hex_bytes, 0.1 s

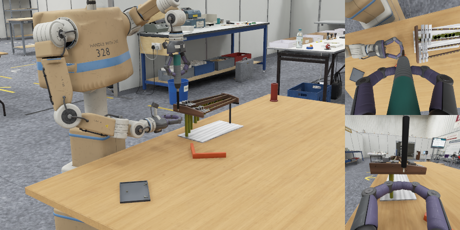R 14 519 1812, 76 -1 65, 65 0 -76, 0, tips 0 -6 130, 0 4 130. L 11 342 1808, 1 100 -3, 77 2 64, 24, tips 0 22 130, 0 -18 131. Base. Camera 640, -1 27 96, 100 3 0

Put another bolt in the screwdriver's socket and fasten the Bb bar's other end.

800800800800800800FF28008008008008008008147F2855800800800EE9800800800800800800800800800
